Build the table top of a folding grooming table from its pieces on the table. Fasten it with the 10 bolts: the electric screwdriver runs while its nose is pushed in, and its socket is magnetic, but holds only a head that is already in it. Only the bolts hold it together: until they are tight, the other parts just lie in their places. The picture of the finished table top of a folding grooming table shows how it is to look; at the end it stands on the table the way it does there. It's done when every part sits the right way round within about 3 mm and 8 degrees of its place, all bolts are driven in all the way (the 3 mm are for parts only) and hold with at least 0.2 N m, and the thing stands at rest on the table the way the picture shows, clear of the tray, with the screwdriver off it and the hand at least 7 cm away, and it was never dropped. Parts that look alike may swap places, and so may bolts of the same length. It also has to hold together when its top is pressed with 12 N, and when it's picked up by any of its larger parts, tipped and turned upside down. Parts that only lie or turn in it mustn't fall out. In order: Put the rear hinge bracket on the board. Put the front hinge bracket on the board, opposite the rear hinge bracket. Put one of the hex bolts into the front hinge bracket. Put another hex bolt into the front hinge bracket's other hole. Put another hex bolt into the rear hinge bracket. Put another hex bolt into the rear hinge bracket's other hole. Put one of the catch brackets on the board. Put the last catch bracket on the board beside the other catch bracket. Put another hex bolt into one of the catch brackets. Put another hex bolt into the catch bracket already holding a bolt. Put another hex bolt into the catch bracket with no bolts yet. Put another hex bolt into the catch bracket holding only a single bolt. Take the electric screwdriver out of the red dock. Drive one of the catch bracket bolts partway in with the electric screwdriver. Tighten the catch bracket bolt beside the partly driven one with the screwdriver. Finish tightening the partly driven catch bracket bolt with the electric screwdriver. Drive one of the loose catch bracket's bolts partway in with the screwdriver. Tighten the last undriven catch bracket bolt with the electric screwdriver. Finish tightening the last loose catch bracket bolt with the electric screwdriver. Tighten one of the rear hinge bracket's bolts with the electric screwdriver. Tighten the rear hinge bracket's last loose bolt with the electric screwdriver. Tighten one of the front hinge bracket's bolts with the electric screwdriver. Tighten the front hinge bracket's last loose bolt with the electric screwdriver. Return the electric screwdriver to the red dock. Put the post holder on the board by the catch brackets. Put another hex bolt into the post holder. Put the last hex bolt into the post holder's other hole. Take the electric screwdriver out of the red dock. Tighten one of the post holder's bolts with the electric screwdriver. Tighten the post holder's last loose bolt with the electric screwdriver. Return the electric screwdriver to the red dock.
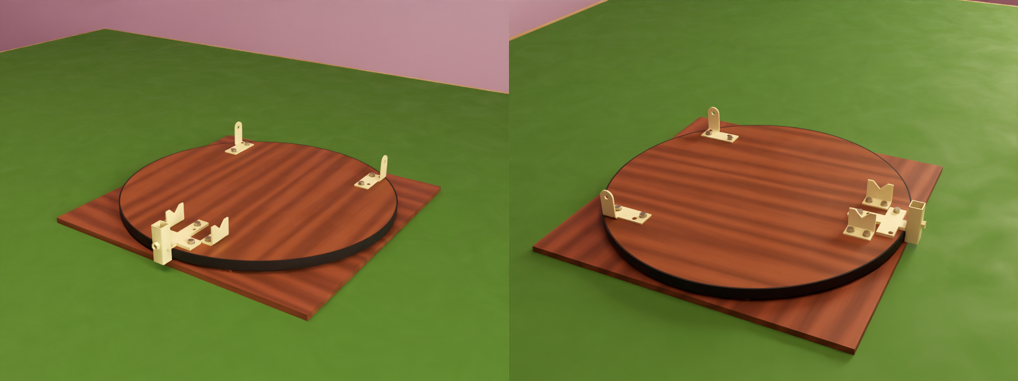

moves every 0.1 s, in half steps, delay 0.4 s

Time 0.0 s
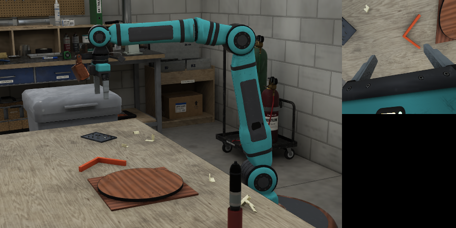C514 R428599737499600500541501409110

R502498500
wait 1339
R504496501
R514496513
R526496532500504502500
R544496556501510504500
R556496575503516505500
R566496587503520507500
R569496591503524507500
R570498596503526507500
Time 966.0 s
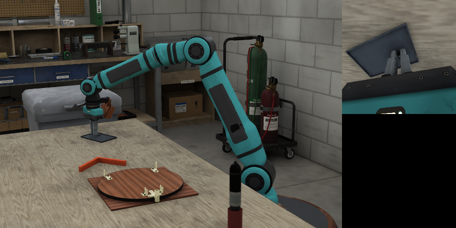C514 R405663824500600501437500578009

R507486504524500470500
R507486504525502468500
R507488504525502468500
R507492504525502468500
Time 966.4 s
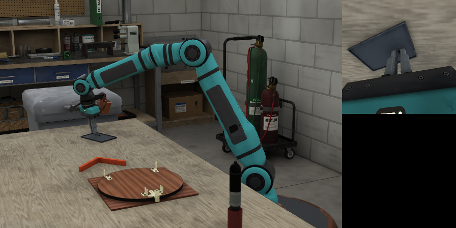C514 R405660824513599510438500579009

R511492506525500468500
R513494509525500468500
R509496506519500475500
hold
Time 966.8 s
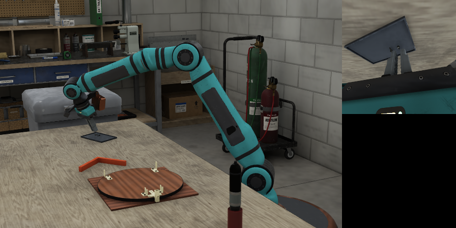C514 R405658825532591525439500579009

R504496501
hold
hold
hold
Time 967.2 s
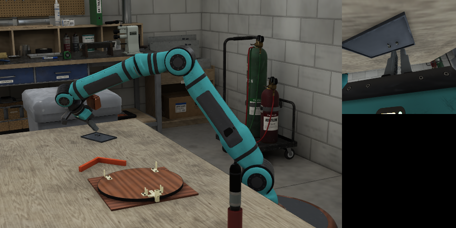C514 R407657826549578538439499579009

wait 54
R502502498505500493500
R502506498514498482500
R501512496519498475500
R499512496522496474500
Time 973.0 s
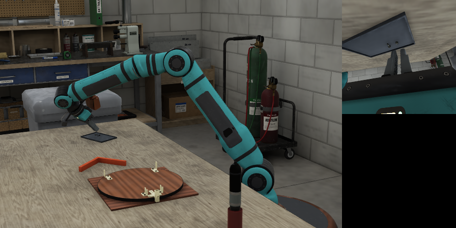C514 R407657826552576540439500579009

R500512498521496476500
R502514498518498479500
R502510500511500486500
hold
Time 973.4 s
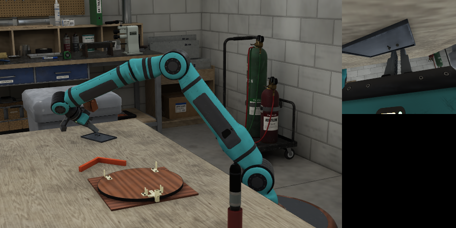C514 R407659826559566547438500579009

hold
R502496498500500500497
hold
R502496498500500500497
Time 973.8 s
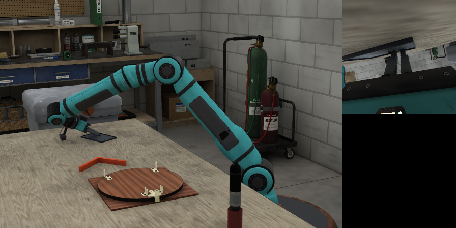C514 R407662826566553553437500578009

hold
hold
hold
hold
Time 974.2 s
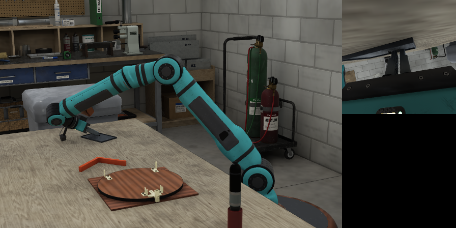C514 R407662826566553553437500578006

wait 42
R505490497500498500500
R508470491494494499500
R510450482489490496500
R515436468479484492500
R519440455472478488500
R526452444468474487500
R531468437466474485500
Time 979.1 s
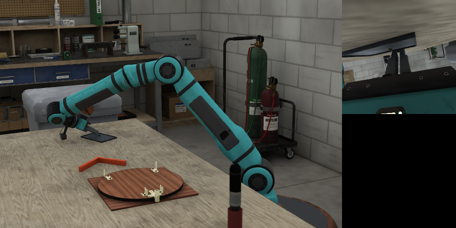C514 R408659825565554554435502576006

R532482433468474485500
R530488433468472485500
R528490434470472488500
R525494436468472487500
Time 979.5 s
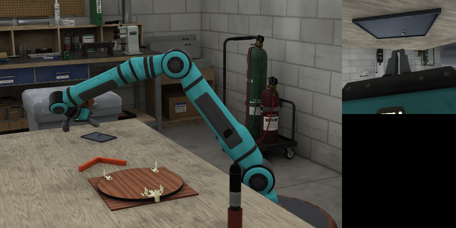C514 R411649816562558553426520564006

R527496438470472488500
R527498438470470488500
R531498437470470488500
R529498436470470488500
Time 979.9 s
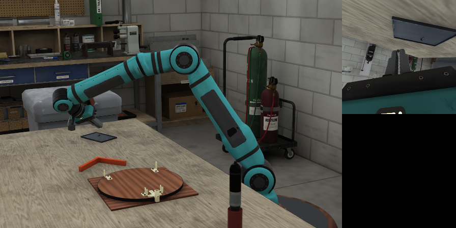C514 R416647804558563552419538544006

R527496438472470488500
R524494440472468488500
R526492442472468488500
R526492442473468491500
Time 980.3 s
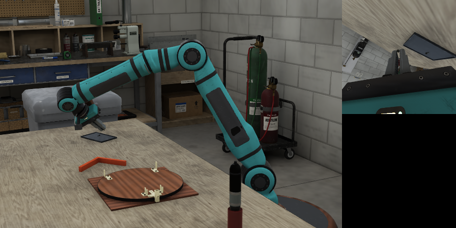C514 R421647792554568550417552519006

R526494442473468491500
R528496442473466491500
R528498444474466489500
R528498444476466489500
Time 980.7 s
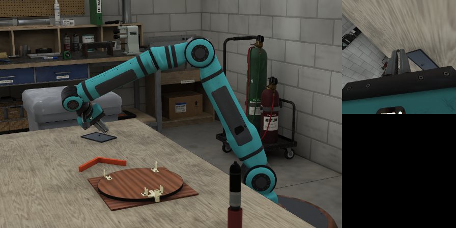C514 R425647781549573548420559491006

R526498444476466489500
R524498444475464491500
R526498444477464491500
R525498446477464491500
